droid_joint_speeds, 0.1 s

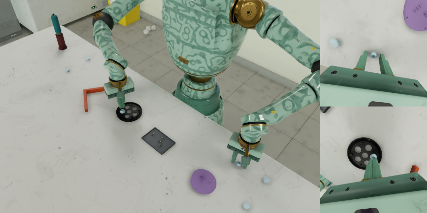R joints 74 15 -81 83 99 -107 31, 499 -43 809, 0 0 -100, 94 -35 0, 1. L joints 35 81 -52 104 97 -80 58, 380 468 781, 0 -1 -100, 21 -98 1, 34. Torso joints 288. Camera 989 649 1630, -51 -49 -71, -69 72 0

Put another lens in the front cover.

[0.06, 0.34, 0.01, 0.31, 0.12, -0.03, 0.36, 0.95, -0.02, -0.03, -0.01, -0.06, -0.02, 0.04, -0.04, 0.72, 0.000]
